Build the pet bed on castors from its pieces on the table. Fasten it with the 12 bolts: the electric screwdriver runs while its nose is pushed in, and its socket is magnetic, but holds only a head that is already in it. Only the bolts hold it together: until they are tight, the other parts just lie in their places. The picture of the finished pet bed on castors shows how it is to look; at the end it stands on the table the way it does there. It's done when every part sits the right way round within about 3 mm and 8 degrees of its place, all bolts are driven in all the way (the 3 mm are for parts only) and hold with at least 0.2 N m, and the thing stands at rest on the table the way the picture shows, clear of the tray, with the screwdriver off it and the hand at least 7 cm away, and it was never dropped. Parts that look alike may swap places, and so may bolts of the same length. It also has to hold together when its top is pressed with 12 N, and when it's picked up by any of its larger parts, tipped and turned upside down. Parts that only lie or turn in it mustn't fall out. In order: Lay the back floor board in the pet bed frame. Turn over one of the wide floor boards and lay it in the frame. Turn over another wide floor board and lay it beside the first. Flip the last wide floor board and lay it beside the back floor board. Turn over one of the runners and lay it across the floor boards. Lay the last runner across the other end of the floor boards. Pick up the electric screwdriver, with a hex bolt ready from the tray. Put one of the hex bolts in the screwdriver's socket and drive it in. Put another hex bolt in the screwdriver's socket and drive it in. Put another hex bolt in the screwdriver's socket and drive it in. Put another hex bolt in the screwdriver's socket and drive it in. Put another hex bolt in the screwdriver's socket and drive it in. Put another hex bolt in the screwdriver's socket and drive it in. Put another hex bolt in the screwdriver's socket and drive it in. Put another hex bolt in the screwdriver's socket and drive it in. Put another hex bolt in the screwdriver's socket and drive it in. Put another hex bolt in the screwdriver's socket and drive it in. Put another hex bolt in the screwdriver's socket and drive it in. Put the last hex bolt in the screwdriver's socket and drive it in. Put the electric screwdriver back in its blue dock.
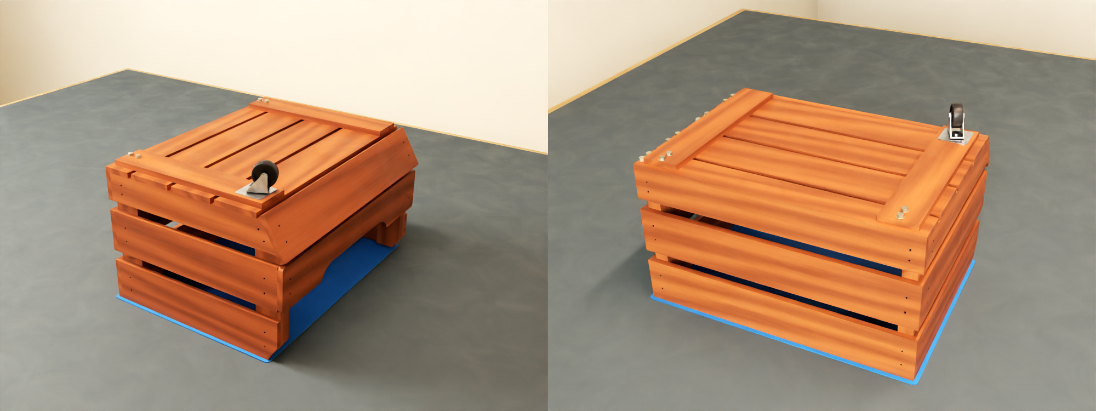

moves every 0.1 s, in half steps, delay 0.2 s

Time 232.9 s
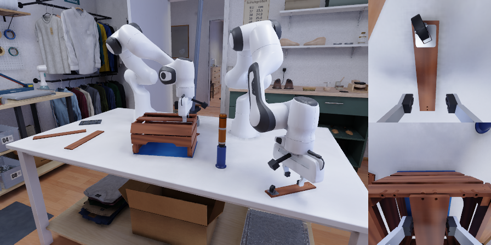C517 R500576512500600500482500402049e415475579 L595607422499600500472500596049e576478507

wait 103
R500500500500500500514
R500500500500500500506
hold
hold
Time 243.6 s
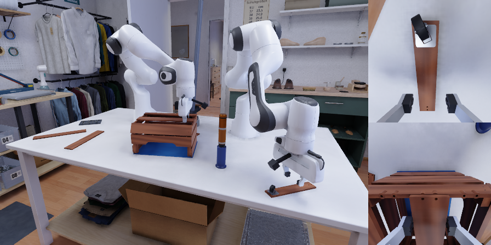C517 R500576512500600500482501402050e415475579 L595607422499600500472500596049e576478507

hold
R500494500
R500488502500500500507
R494480502500502500500
R484476507500504500500
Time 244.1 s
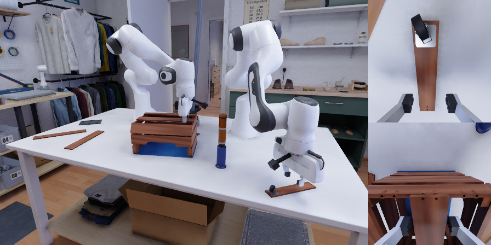C517 R500575512500600500482500402055e415474580 L595607422499600500472500596049e576478507

R461470514500512500500
R439468526500518500500e469460556
R422470529500522500500e449466557
R416472529500524502500e433482550
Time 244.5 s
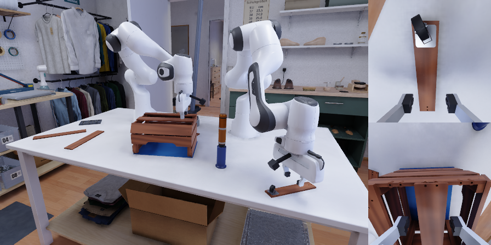C517 R494569514501600500476500403062e411468588 L595607422499600500472499596049e576478507

R415470519502524502500
R421470513502522500500
R438480506502518500500
R460494500502512502500
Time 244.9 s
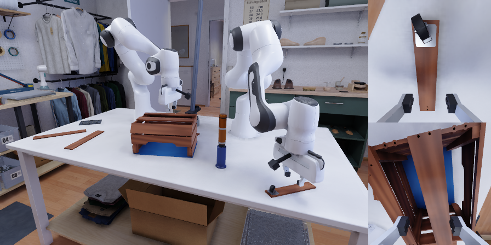C517 R477563519500600499460499408062e400463600 L595607422499600500472499596049e576478507

R482500499
R494500500 L500500500
hold
hold
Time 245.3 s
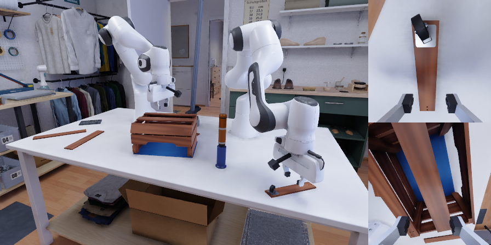C517 R470561520500600500454499411062e398462603 L595607422499600500472500596049e576478507

hold
R500500500
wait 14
Re519490509
Re535482516
R498494498
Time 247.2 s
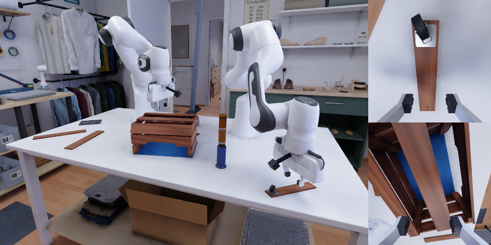C517 R470561520500600500454500411062e400462603 L595607422499600500472500596049e576478507

R488486493500504500500
R471482480500510500500
R446488465500518500500
R423500453500524500500
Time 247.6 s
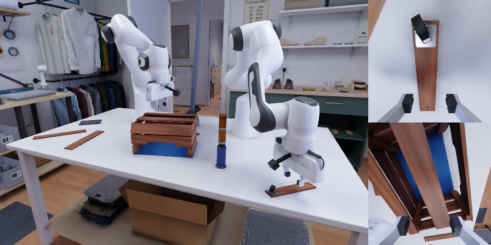C517 R467559518499600500451499413062e402460606 L595607422499600500472500596049e576478507

R413508447500528500500
R411514449500528500500
R409518453500530500500
R408522462500530500500
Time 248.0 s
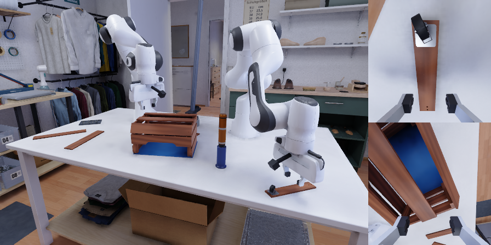C517 R450560507500600500435500424062e398462604 L595607422499600500472500596049e576478507

R406526470500530500500
R402530478498532500500
R403534492498532500500
R404536508500532500500
